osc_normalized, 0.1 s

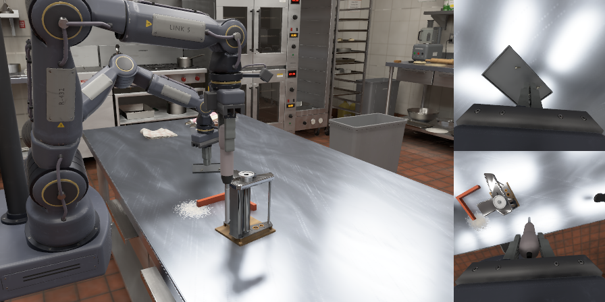R 403 -302 289, 0 -1 -100, -17 -99 1, 35. L 609 283 36, 3 0 -100, -93 -37 -3, 2. Base. Camera 34 -1049 529, 42 86 -30, 90 -45 0

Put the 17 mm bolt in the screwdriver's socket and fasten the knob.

[0.000, 0.000, 0.000, 0.000, 0.000, 0.000, 0.55, -0.024, -0.071, 0.028, 0.010, -0.058, -0.082, 1.00, 0.000, 0.000, 0.000]
